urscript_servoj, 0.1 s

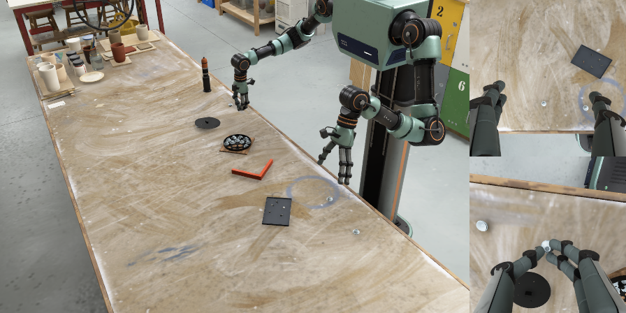R joints -9 48 93 46 -81 -97, 390 -496 62, 4 -4 -100, -17 98 -4, 4, tips 0 -13 146, 12 10 147, -12 4 146. L joints 12 30 119 25 -108 92, 503 359 257, 36 10 -93, -14 -98 -16, 126, tips 0 75 145, 12 -74 147, -12 -74 147. Torso joints 781. Base. Camera 1250 1246 1108, -35 -75 -57, -89 46 -6
servoj([-0.1526, 0.8421, 1.6218, 0.7988, -1.4103, -1.6990]) # right
rq_move(248) # right
set_thumb([0.000, -0.013, 0.146]) # right
set_index([0.012, 0.010, 0.147]) # right
set_middle([-0.012, 0.004, 0.146]) # right
servoj([0.2095, 0.5297, 2.0850, 0.4434, -1.8774, 1.6093]) # left
rq_move(0) # left
set_thumb([0.000, 0.075, 0.145]) # left
set_index([0.012, -0.074, 0.147]) # left
set_middle([-0.012, -0.074, 0.147]) # left
set_torso([0.781])
set_base([0.000, 0.000, 0.0000])

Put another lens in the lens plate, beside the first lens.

servoj([-0.1287, 0.8443, 1.6886, 0.8230, -1.4402, -1.6511]) # right
rq_move(255) # right
set_thumb([0.000, -0.011, 0.144]) # right
set_index([0.012, 0.007, 0.146]) # right
set_middle([-0.012, 0.003, 0.146]) # right
servoj([0.2102, 0.5297, 2.0833, 0.4437, -1.8767, 1.6087]) # left
set_base([0.000, 0.000, 0.0003])
